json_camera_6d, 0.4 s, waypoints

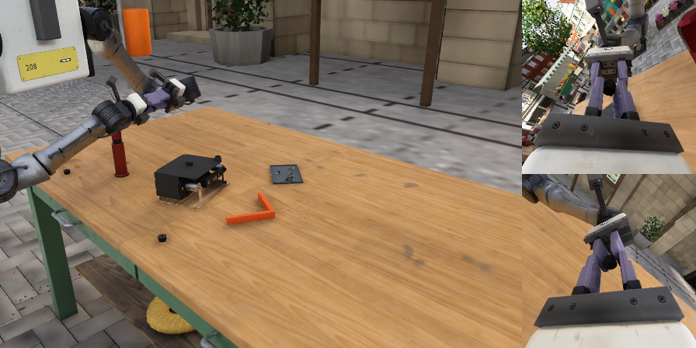R -340 -218 1432, 46 -35 82, 62 -53 -58, 32. L -328 -227 1452, -46 36 -82, -43 71 55, 19. Base. Camera 1363, -2 -92 -39
{"right": {"position": [-0.340, -0.218, 1.432], "rotation": [-0.640, -0.768, 0.023, 0.619, -0.533, -0.576], "gripper": 0.032}, "left": {"position": [-0.328, -0.227, 1.452], "rotation": [-0.778, -0.605, 0.170, -0.432, 0.712, 0.554], "gripper": 0.019}, "base": [0.000, 0.000, 0.000]}

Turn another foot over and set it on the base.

{"right": {"position": [-0.355, -0.204, 1.404], "rotation": [-0.627, -0.777, 0.053, 0.632, -0.547, -0.549], "gripper": 0.032}, "left": {"position": [-0.306, -0.232, 1.469], "rotation": [-0.801, -0.576, 0.163, -0.390, 0.709, 0.587], "gripper": 0.000}, "base": [0.000, 0.000, 0.000]}
